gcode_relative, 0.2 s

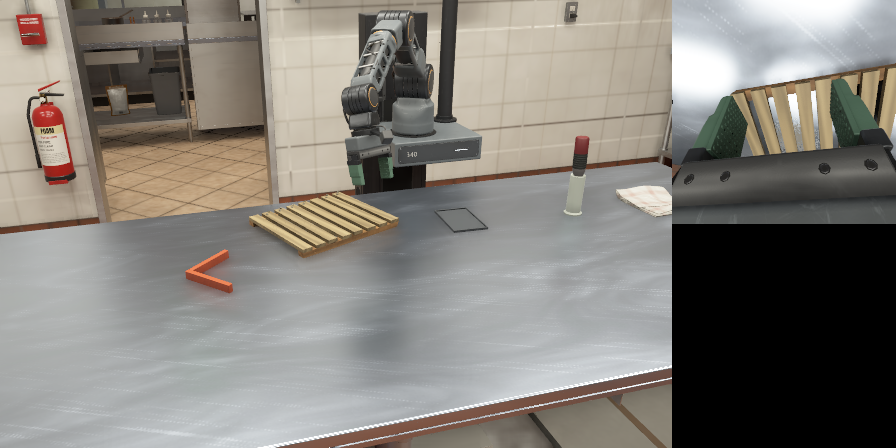R 571 -303 173, 25 9 -96, 38 -93 1, 80. Base. Camera 1879 -716 638, -89 22 -40, 25 97 -2

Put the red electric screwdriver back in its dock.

M2
